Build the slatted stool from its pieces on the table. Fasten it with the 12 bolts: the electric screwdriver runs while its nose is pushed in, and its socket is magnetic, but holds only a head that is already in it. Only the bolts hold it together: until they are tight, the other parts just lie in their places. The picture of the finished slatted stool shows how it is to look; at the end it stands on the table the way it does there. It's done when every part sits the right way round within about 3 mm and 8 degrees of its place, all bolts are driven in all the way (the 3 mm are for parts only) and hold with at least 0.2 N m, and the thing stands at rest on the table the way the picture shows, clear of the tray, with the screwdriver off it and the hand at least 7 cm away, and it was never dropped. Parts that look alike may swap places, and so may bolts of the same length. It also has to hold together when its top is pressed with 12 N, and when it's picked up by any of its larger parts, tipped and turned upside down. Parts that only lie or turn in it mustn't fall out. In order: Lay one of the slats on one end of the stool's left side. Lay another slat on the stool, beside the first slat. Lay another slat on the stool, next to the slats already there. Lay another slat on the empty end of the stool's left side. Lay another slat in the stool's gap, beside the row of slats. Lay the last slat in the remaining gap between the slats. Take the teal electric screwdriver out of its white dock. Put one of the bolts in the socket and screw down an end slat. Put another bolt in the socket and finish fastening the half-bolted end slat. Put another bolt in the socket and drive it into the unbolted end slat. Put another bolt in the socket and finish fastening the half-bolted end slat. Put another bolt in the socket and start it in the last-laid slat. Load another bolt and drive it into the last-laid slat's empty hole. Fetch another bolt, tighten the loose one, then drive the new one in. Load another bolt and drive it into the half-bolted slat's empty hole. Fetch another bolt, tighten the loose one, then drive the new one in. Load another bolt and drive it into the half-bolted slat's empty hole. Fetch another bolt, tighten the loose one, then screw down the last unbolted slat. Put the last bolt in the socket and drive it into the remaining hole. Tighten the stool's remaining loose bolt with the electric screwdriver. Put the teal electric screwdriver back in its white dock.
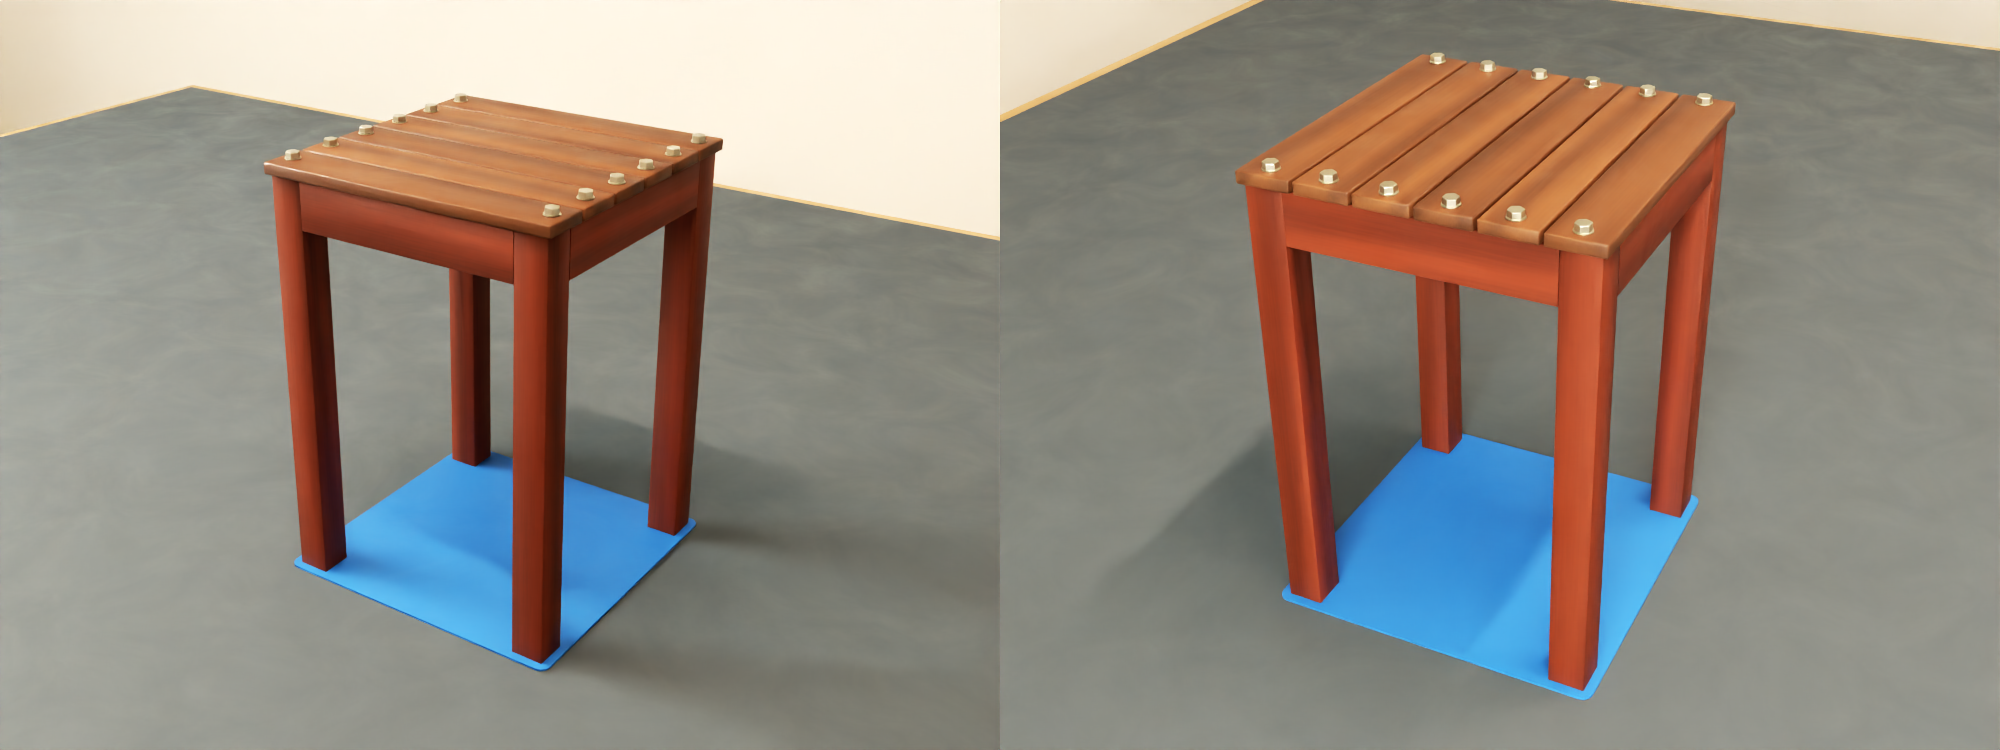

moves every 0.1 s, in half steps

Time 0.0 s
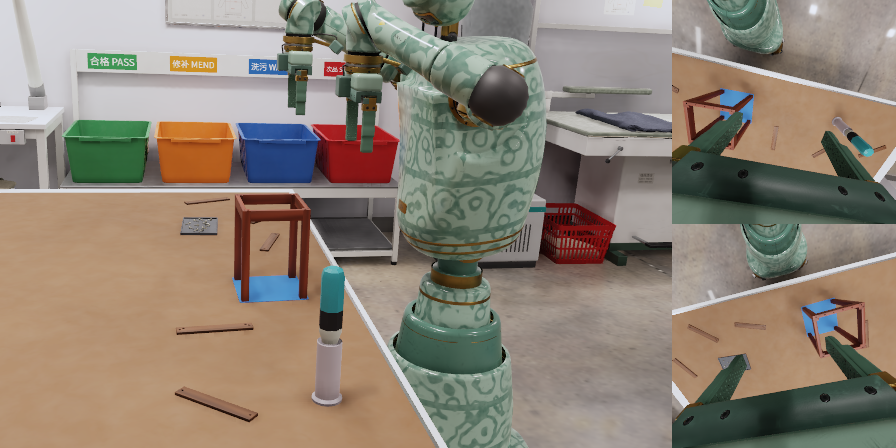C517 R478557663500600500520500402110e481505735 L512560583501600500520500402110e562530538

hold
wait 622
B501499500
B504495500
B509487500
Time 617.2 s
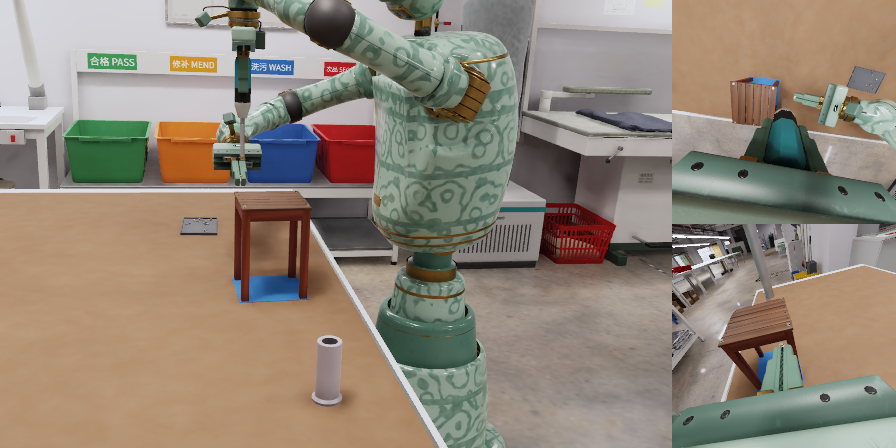C517 R450597650519535408402500479002e469568766 L450546645501600499494501600034e496507589

L492526547502564501500
L496522529502544501500
L501512513500522500500
L502502505500508500500
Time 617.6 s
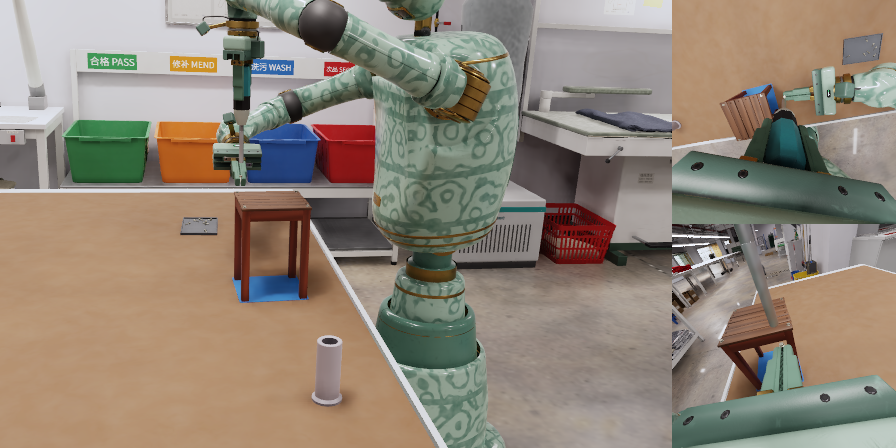C517 R450597650519535408402500479002e469568766 L449550650500600499522501598034e493509594

L502496501
hold
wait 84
L502498501
L502508501e495514496
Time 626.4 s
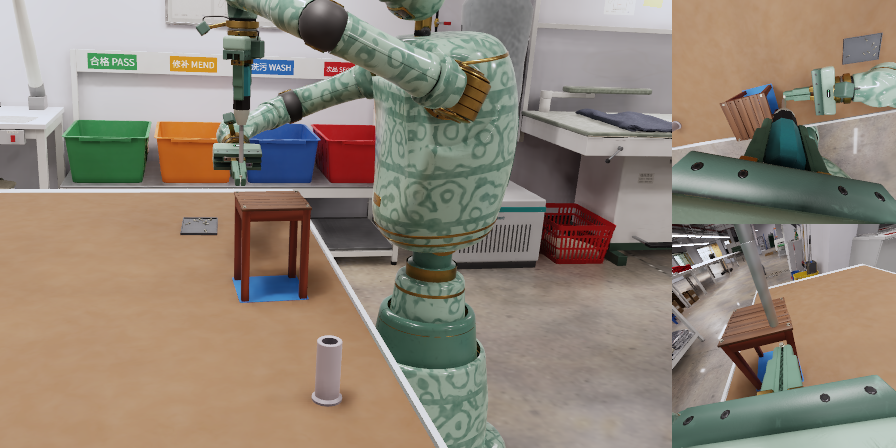C517 R450597650519535408402500479002e469568766 L449550650500600500522500598034e493509594

L502518501
L500526500
L500530500
L500520500
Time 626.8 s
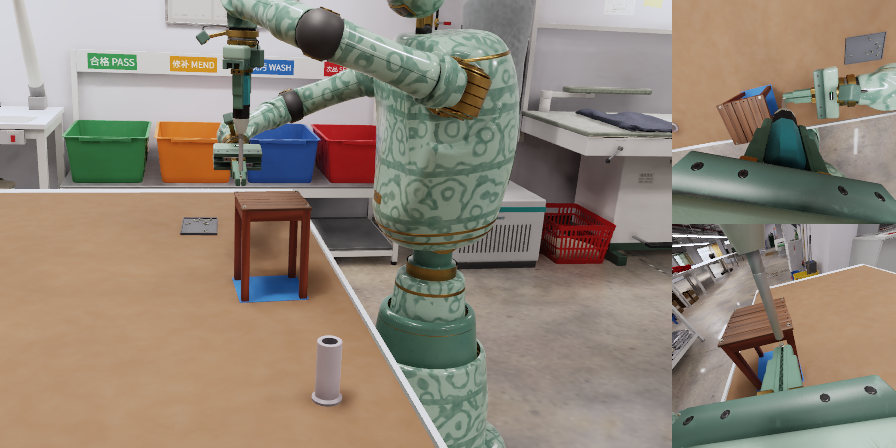C517 R450597650519535408402500479002e470568765 L449555651500600500522500598034e492513593

R502496501 L503510499
hold
L502498501
hold
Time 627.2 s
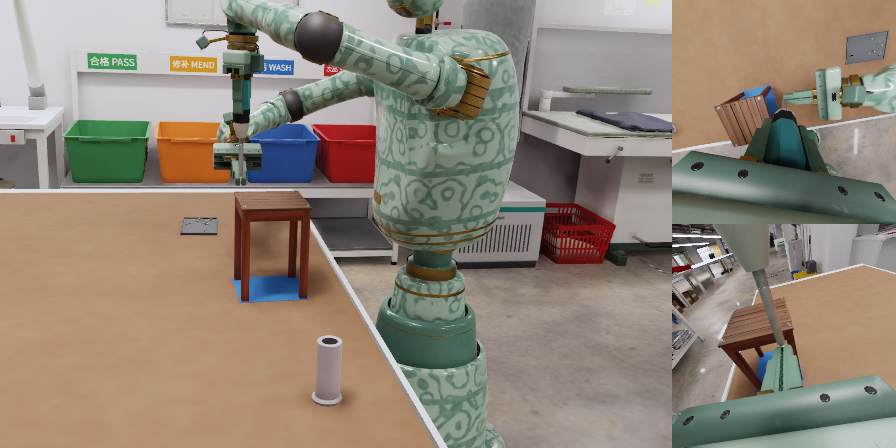C517 R450597650519535408402500480002e470567766 L449557650500600500522500597034e492514593

hold
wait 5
L500498500
L500500500
hold
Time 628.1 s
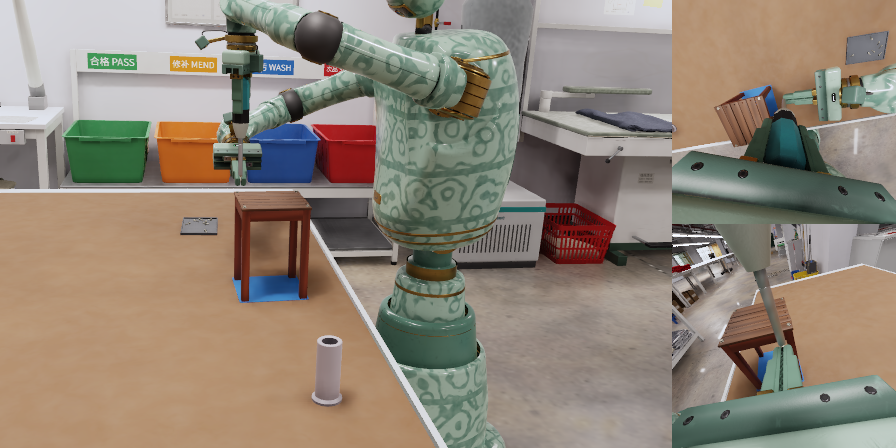C517 R450597650519535408402500480002e470567766 L449557650500600500522500598034e492514593

L503500499
L505500498
L507500499
L505500502
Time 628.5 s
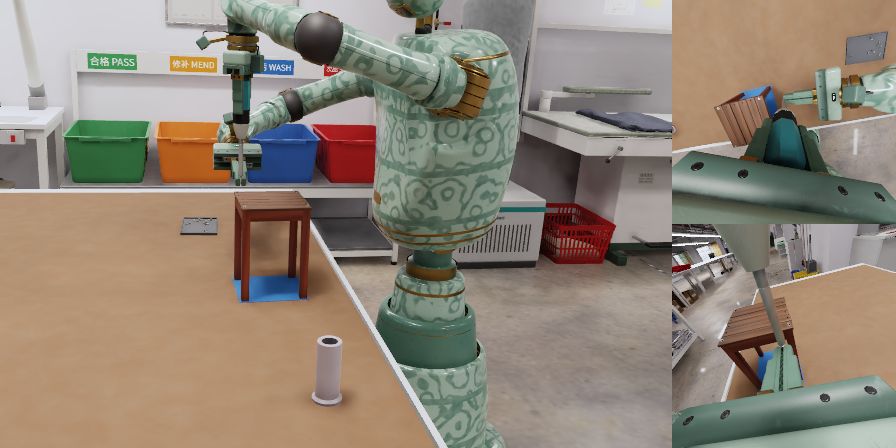C517 R450597650519535408402500479002e470567765 L449557650500600500522500598034e492514592

R499496502498500499500
L502500505
L501500503
L499500502
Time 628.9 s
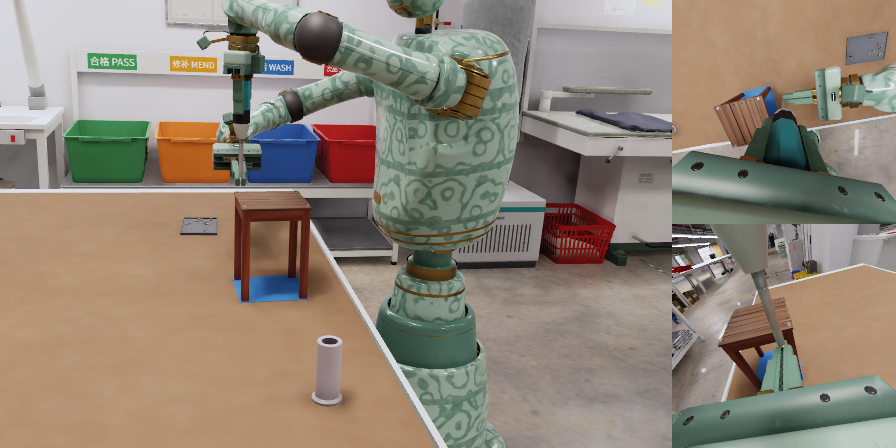C517 R450597650520535408402500479002e470568766 L449557651500600499522501597034e492514593

hold
L502500501
R503496499 L504502500502492501500
L504502500502470501500
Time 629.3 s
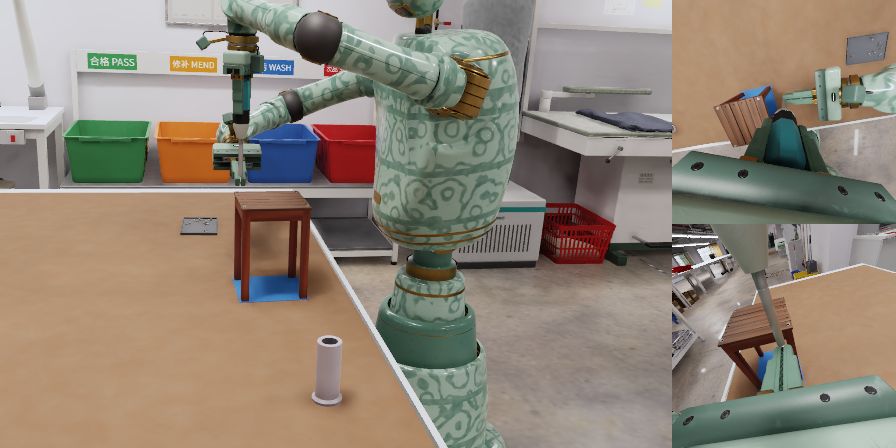C517 R450597650519535408402500479002e470568766 L449558651500600499520501598034e492514593

L502502501501450498500
L499500502501440498500
L501500503502444501500
L502500501502466501500
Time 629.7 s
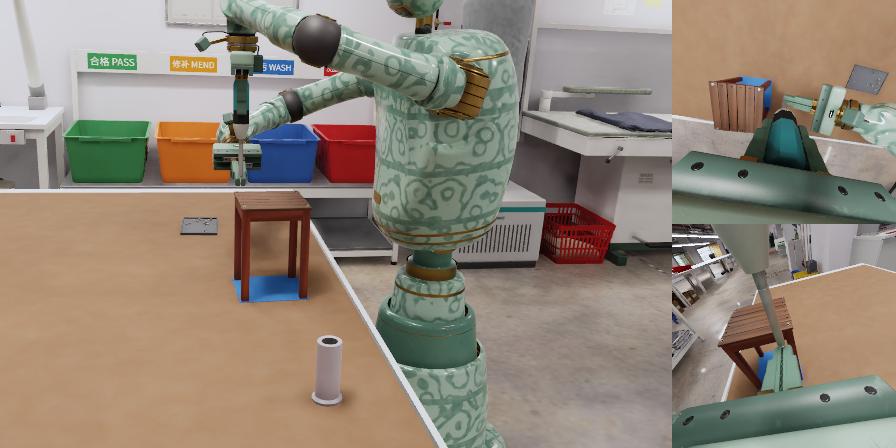C517 R450597650519535408402500479001e470567765 L449558651500600499483501598034e491516593

hold
hold
L501502503
hold
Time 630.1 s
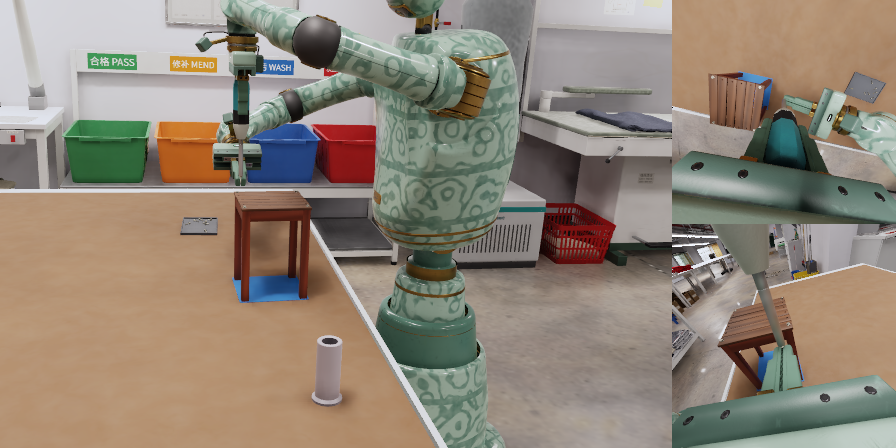C517 R450597650519535408402500479001e470567765 L449558651500600499478501597034e491516593

hold
hold
hold
hold
hold
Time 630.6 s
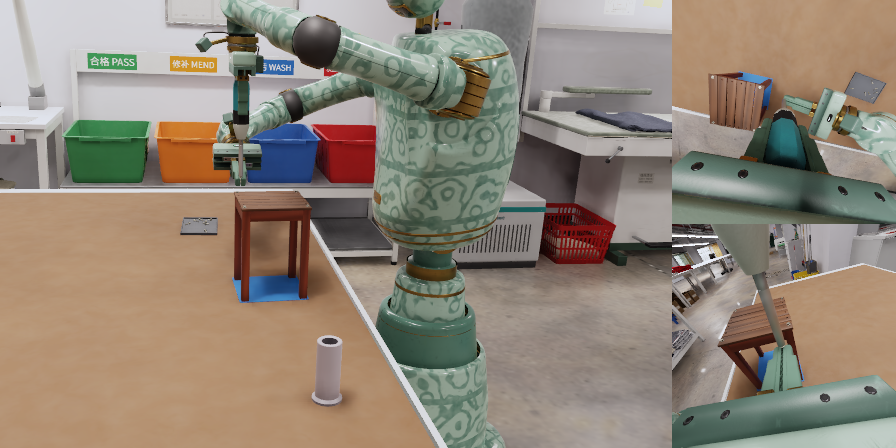C517 R450597650519535408402500479001e470567765 L449558651500600499478501597034e491516593

L502500501502486501500
L502498501502462501500
L502498501502444501500
L502498501502438501500
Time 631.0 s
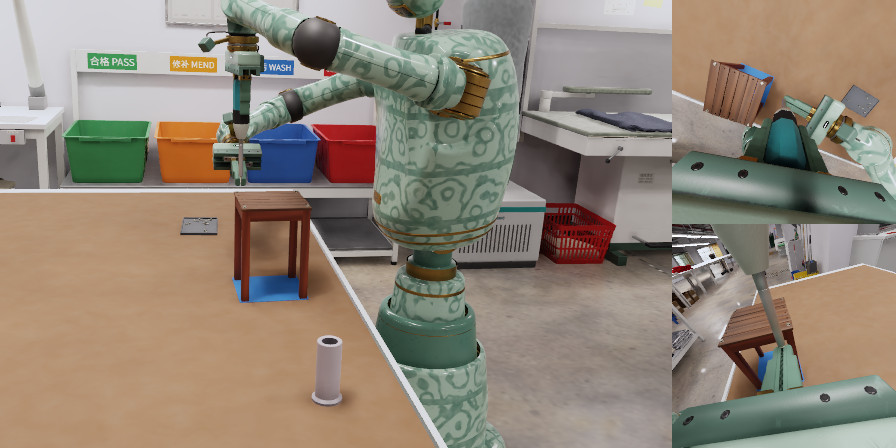C517 R450597650519535408402500479002e470567765 L449558651500600499456501590034e491517593

L501500503502452501500
L501500503502476501500
hold
hold
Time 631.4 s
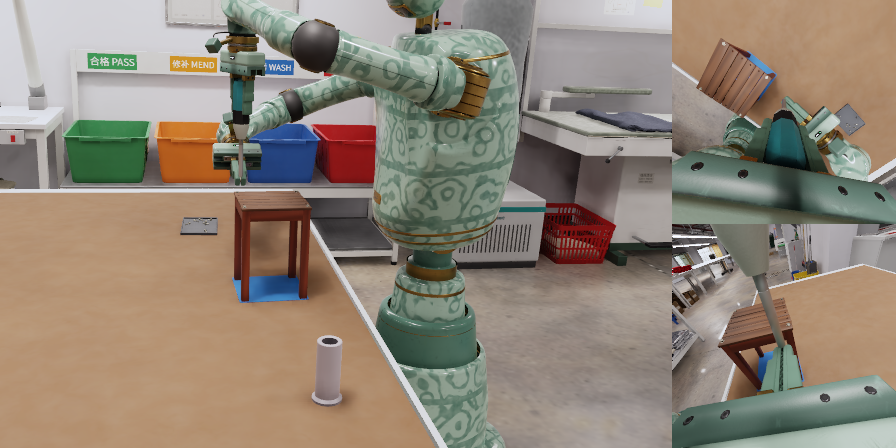C517 R450597650519535408402500479002e470567766 L449558651500600499437501578034e491518593

L502498501503500499500
hold
hold
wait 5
L502496501502498501500
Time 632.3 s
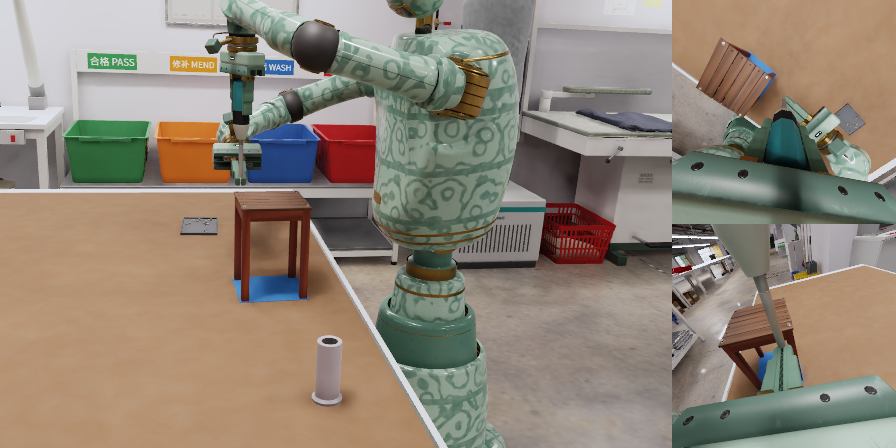C517 R450597650519534408402500479002e470568766 L449558651500600499437501578034e491518593

L502496501502480501500
L502496501502456501500
L502496501502442501500e496520500
L502498501502440501500
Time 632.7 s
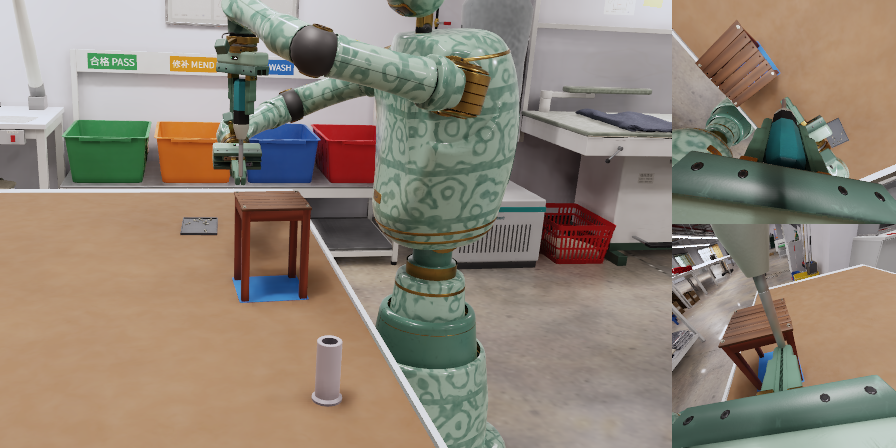C517 R449596650520534408402500479001e470567765 L449558650500600500416500554034e490520593

L502498501502458501500
L502498501501482498500
hold
hold
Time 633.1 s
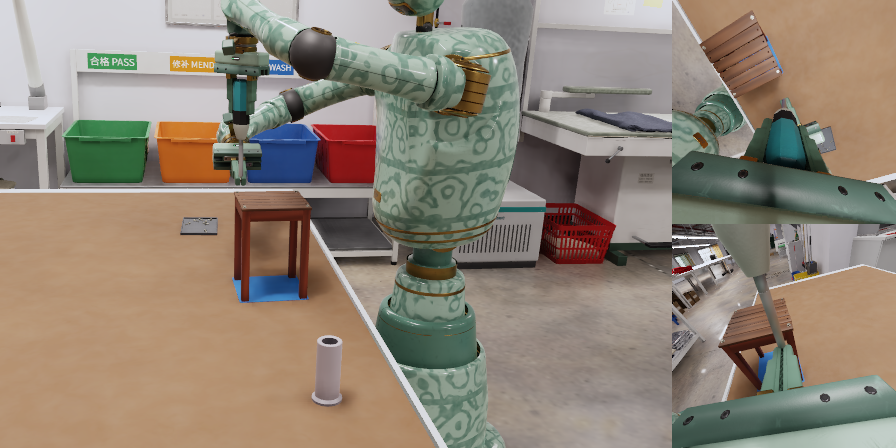C517 R450597650520534408402500479002e470567765 L449558650501600500409501542034e490521593

hold
hold
hold
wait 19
R500500500500500500514
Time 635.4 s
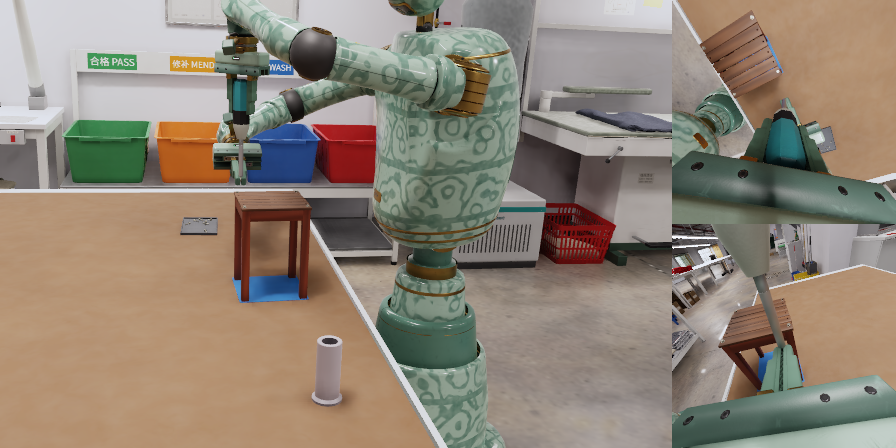C517 R450596650520534408402500479002e470567765 L449558650500600500409501542034e490521593

R500500500500500500507
R503500499
hold
hold
hold
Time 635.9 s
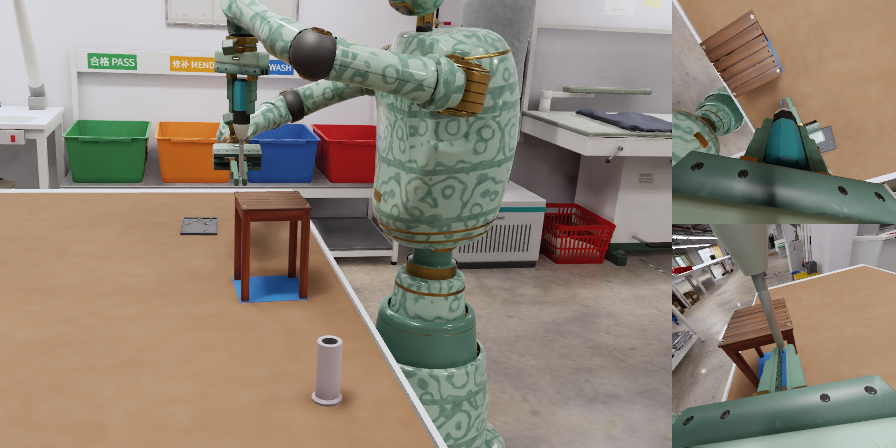C517 R450597650520534408402500479007e470567765 L449558650501600500409501542034e490521593

R500498504
R498498510503502499500 L503492499
R494504524507506490500 L504486491
R486512540511512474500 L504484477
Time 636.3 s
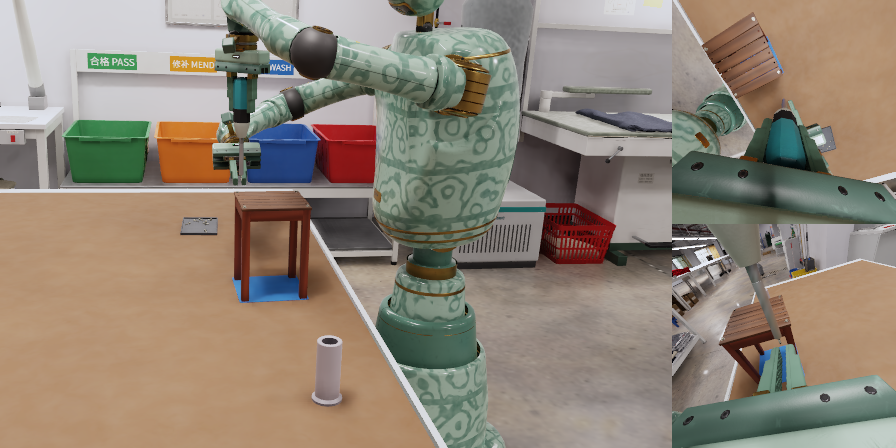C517 R448597653519536409402506482007e471566767 L449556649501600500409501542034e490521593

R481522553521522454500 L507486459
R475534561531532437500 L511490441
R470542566535538426500 L515494428
R470546567537544422500 L516494421500500500500
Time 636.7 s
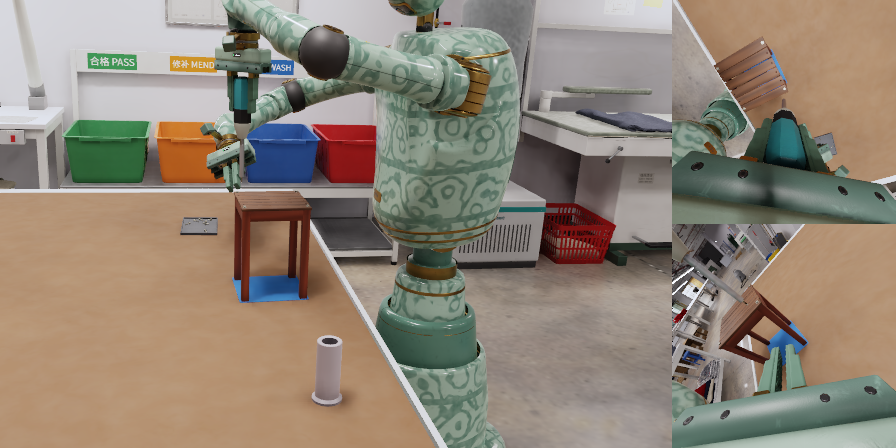C517 R443605666517547413415551511007e471561773 L451555636500600500409500542034e494520583

R467546568537548422500 L515494419
R469548569537550422500 L515494419
R470548567538554425500 L516494420
R469544565537558427500e491468500 L515494423
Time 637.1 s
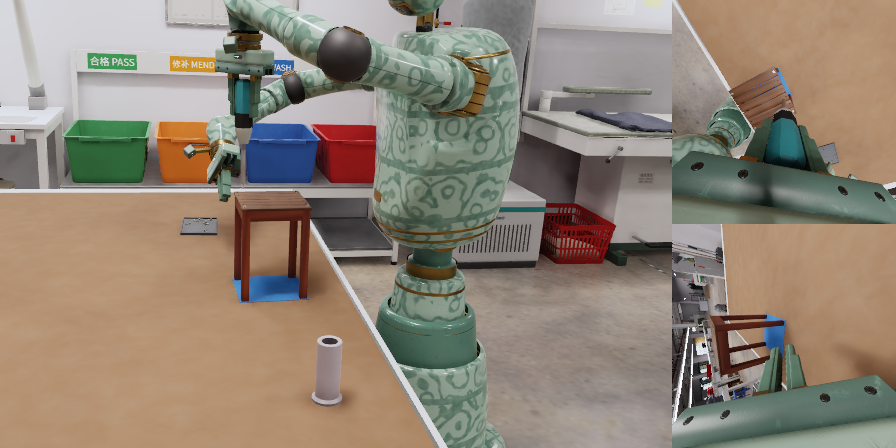C517 R436615681515560422465577553007e471556775 L454555619500600500409500542034e503520571

R469544565536560431500 L513496433
R468546567537564433500 L509496451
R469546569536566435500 L506496472
R467546568537568438500
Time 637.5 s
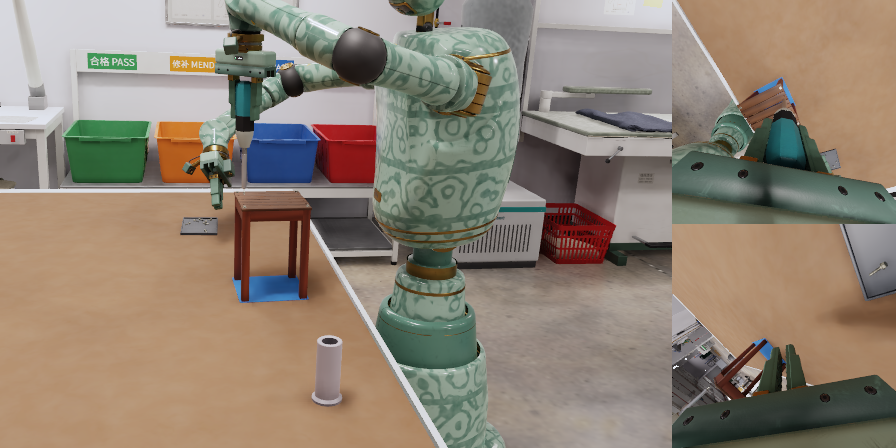C517 R429625695514572432532562572007e469551775 L456555610500600500409500542034e509519565

R468546567535570441500
R468544567534574445500
R470542567533576447500
R470540566533574451500
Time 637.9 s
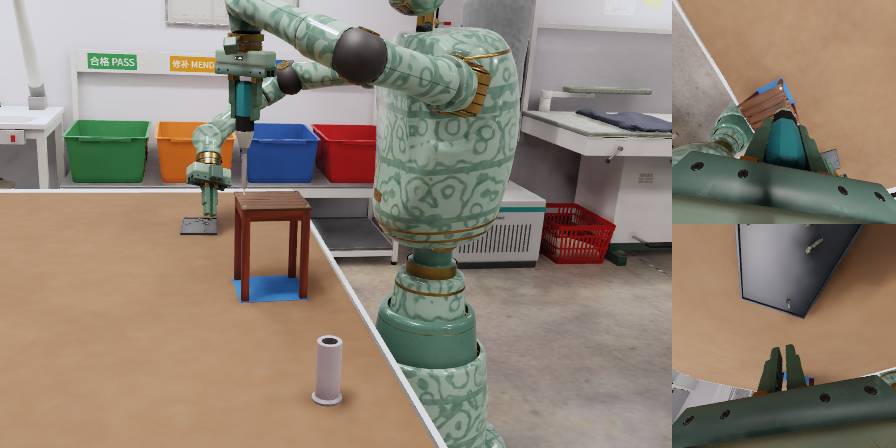C517 R422634709512582444584522550007e468549772 L456555610500600500409500542034e509519565

R475534557529564460500
R482526540519546471500
R489514524512528483500
R498506510506512492500
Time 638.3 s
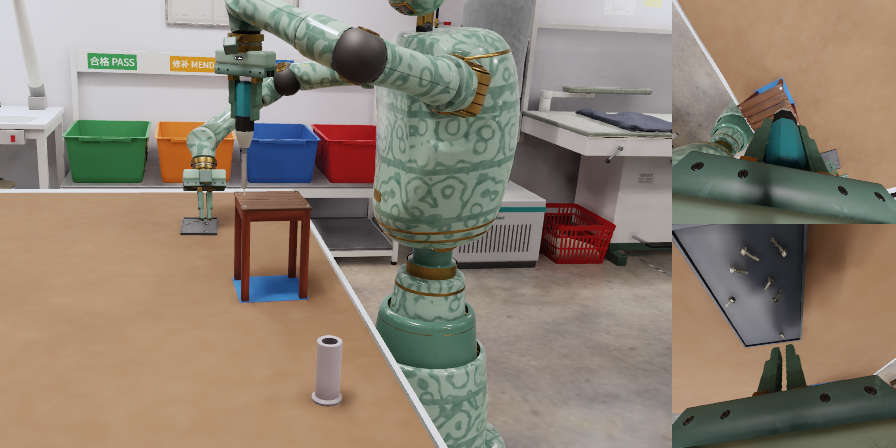C517 R419639716512586451597500524007e466549769 L456555610500600500409500542034e509519565

R501500503
hold
hold
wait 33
L501502498
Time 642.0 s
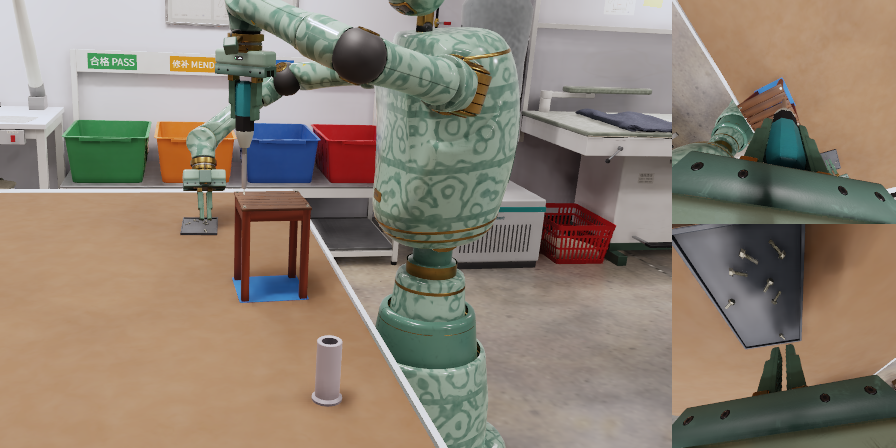C517 R419639716512587451597500524007e466549768 L456555610500600500409500542034e509519565

L502510496
L502516496
L501518498
L500512500
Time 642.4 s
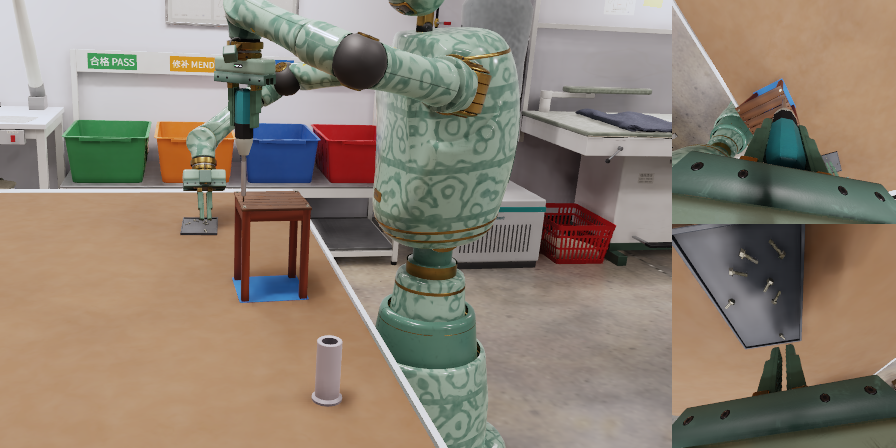C517 R419639716512587451597500524007e466549768 L455559610500600500409500542034e509522564

hold
hold
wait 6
L503500499
L503502499
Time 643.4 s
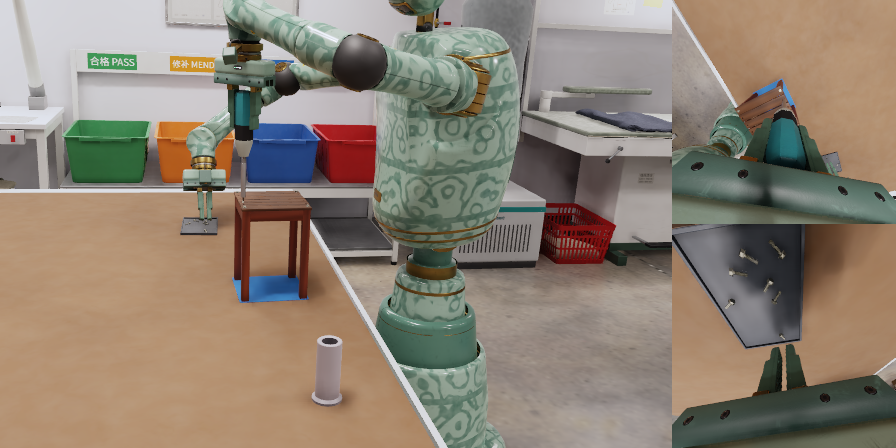C517 R419639716512587451597500524007e466549768 L455559610500600500409500542034e509522564

L503502499
hold
hold
L503496499
L504498502
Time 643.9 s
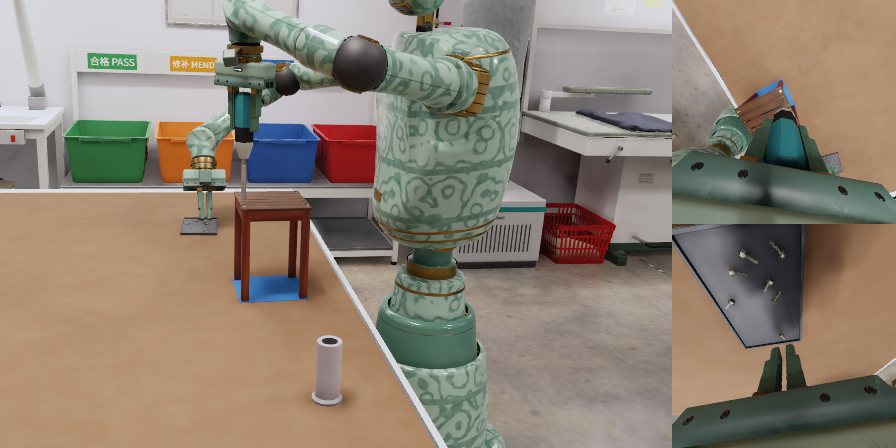C517 R419639716512587451597500524007e466549768 L456560609500600500409500542034e509523563

hold
hold
hold
L500498500
hold
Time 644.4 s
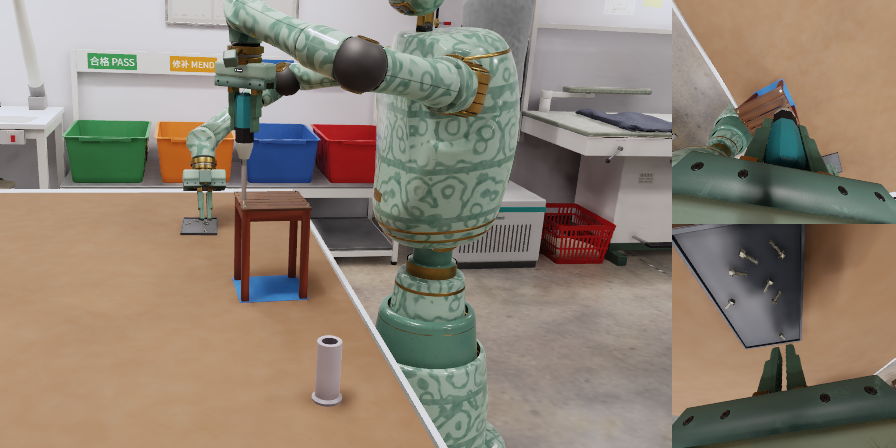C517 R419639716512587451597500524007e466549768 L456560609501600500409500542034e509523563

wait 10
L501498498
L501500498
L499502497
L501500498
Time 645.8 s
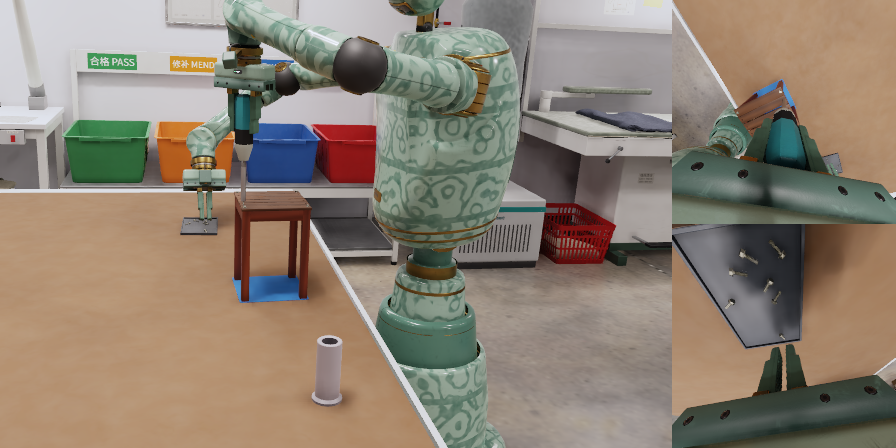C517 R419639716512587451597500524007e466549768 L455561609501600500409500542034e509523563

L503500499499500502500
L502500501
L502500501
hold
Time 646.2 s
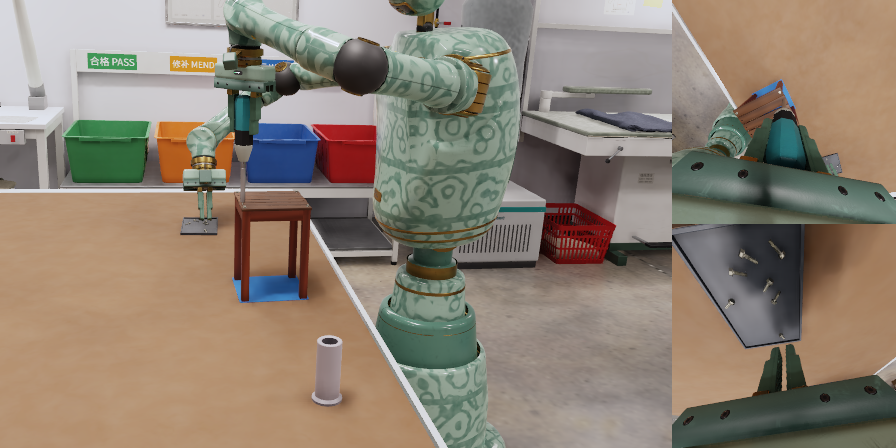C517 R419639716512587451597500524007e466549768 L455561609500600500409500542034e509524563

hold
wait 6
L501500503
L500498504
hold
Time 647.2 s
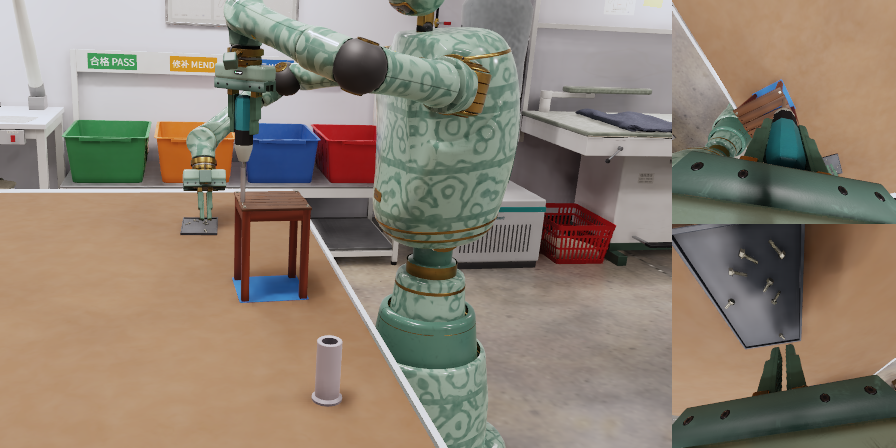C517 R419639716512587451597500524007e466549768 L455561609500600500409500542034e509523563

L499498497
L503498499
L505498502
hold
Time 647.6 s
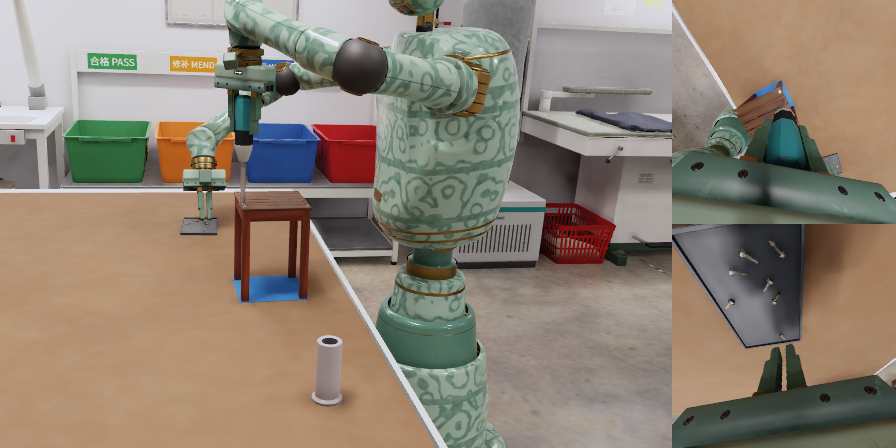C517 R419639716512587451597500524007e466549768 L456561609500600500409500542034e509524563

L499498502
L499498497
L503498497
hold
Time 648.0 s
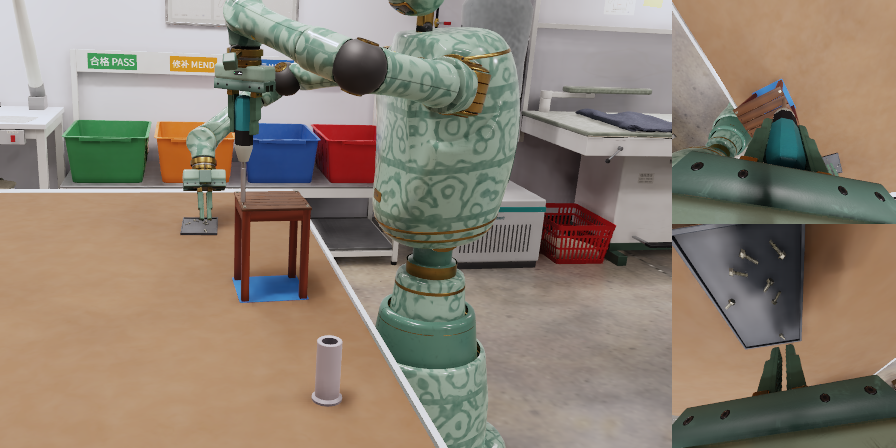C517 R419639716512587451597500524007e466549768 L456562609500600501409500542034e509524563

L502498501
hold
hold
hold
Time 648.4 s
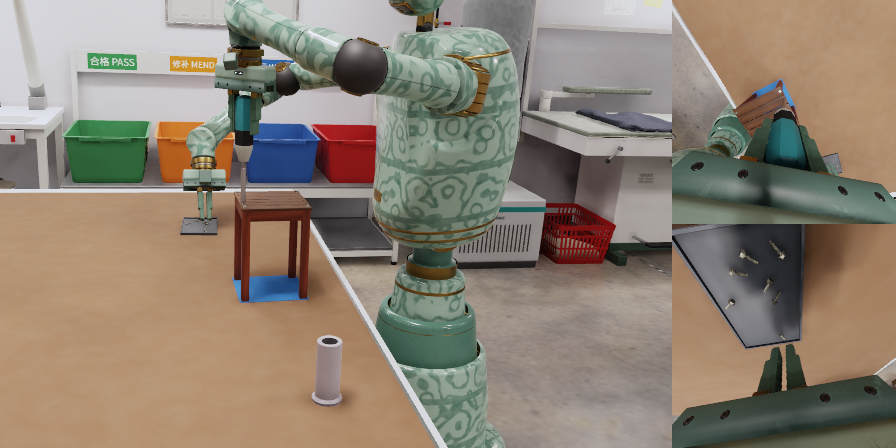C517 R419639716512587451597500524007e466549768 L456562610500600500409500542034e509524563

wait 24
L502500501
R501500498500502500500 L503504499
R502504496 L501506498
R502506496 L501510498
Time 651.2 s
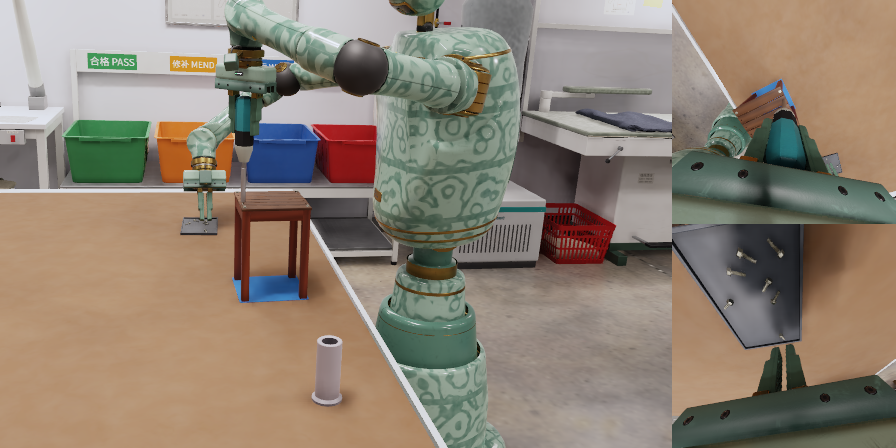C517 R419640716511587451597500523007e466550768 L456562609500600500409499542034e509524563

R502508496500502500500
R502508496
R502508495502502501500
R501508494502502501500
